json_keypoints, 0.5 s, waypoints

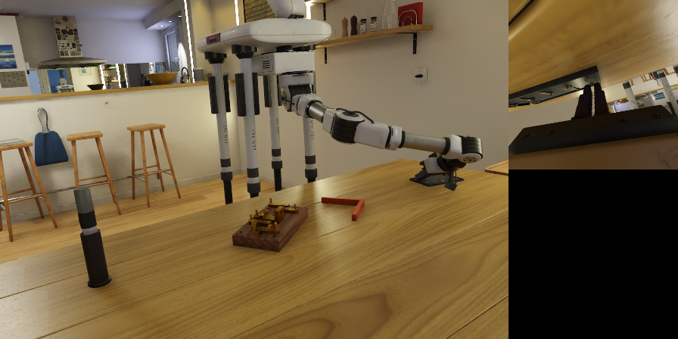R 651 212 20, -82 16 -56, -26 -96 10, 6. Base. Camera 1423 -922 399, -84 49 -24, 52 85 -7
{"arm": {"points": [749.3, 193.2, 87.2, 654.9, 225.0, 19.2, 648.1, 199.8, 21.8]}, "base": [0.0, 0.0, 0.000]}

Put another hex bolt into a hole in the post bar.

{"arm": {"points": [743.0, 177.9, 135.7, 652.3, 212.6, 64.0, 644.4, 187.3, 66.7]}, "base": [-0.1, -0.2, 0.000]}
